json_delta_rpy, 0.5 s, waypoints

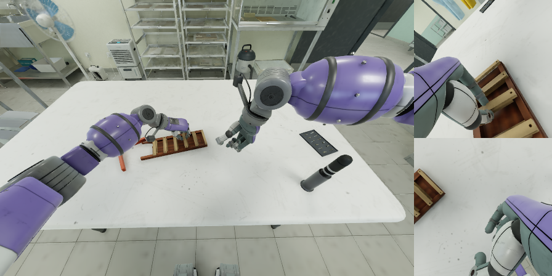R 427 -50 950, -26 71 -66, 36 -56 -74, 22, tips 17 21 106, 17 72 107, 7 44 74, -10 40 66. L 594 110 799, 18 -7 -98, -29 95 -12, 2, tips 16 -34 124, 17 -58 125, 6 -45 63, -10 -43 56. Base. Head 0 50. Camera 164 0 1307, 64 0 -77, 0 -100 0

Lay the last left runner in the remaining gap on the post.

{"right": {"position": {"x": 0.0, "y": 0.1, "z": 0.4}, "rotation": {"roll": 0.0, "pitch": -0.1, "yaw": 0.0}, "thumb": {"thumb_x": -0.1, "thumb_y": -0.1, "thumb_z": 0.0}, "index": {"index_x": -0.3, "index_y": 0.5, "index_z": 0.6}, "middle": {"middle_x": 0.0, "middle_y": 0.0, "middle_z": 0.1}, "ring": {"ring_x": -0.1, "ring_y": 0.7, "ring_z": -0.7}}, "left": {"position": {"x": 0.7, "y": -1.5, "z": -3.1}, "rotation": {"roll": 0.0, "pitch": 1.0, "yaw": -1.5}, "grip": 0.00, "thumb": {"thumb_x": 0.8, "thumb_y": -9.8, "thumb_z": -3.8}, "index": {"index_x": 0.8, "index_y": 9.4, "index_z": -3.4}, "middle": {"middle_x": 0.0, "middle_y": -0.1, "middle_z": 0.0}, "ring": {"ring_x": 0.0, "ring_y": 0.0, "ring_z": -0.1}}, "base": {"forward": 0.0, "left": 0.1, "turn_left": 0.0}}
